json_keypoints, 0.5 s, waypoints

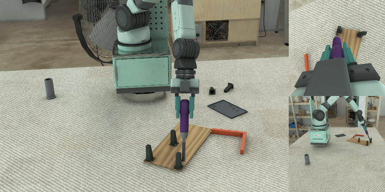R 548 134 169, 43 -7 -90, -14 -99 1, 35. Camera 1819 -7 840, -91 0 -42, 3 100 -4
{"arm": {"points": [496.8, 142.3, 277.0, 552.0, 160.8, 168.5, 544.1, 106.4, 169.2]}}

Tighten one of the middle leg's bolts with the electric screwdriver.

{"arm": {"points": [496.5, 142.4, 277.8, 551.2, 155.9, 169.5, 544.8, 111.4, 170.0]}}
